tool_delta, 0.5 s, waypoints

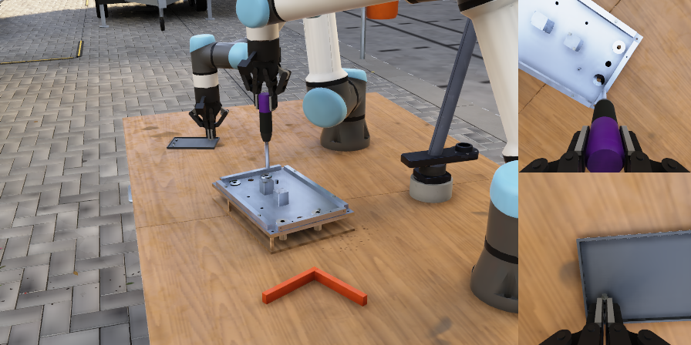R -172 601 1819, 3 100 0, -98 3 19, 2. L 1 398 1439, 1 100 2, -85 -1 52, 31. Camera 1393, -1 38 93, 100 4 0

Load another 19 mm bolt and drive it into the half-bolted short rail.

R574419468534518469499 L519432460500500500469
